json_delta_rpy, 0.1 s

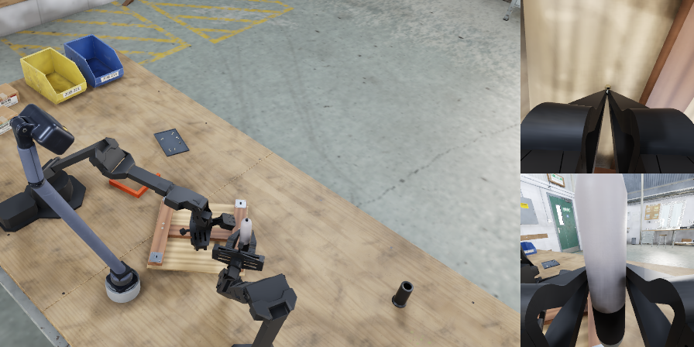R 308 -206 187, 88 47 0, 47 -88 1, 32. L 264 -51 18, 0 1 -100, 63 78 0, 2. Camera -453 -778 1339, 59 43 -69, 66 -74 10

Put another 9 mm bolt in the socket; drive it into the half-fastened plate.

{"right": {"grip": 0.32}, "left": {"grip": 0.00}}
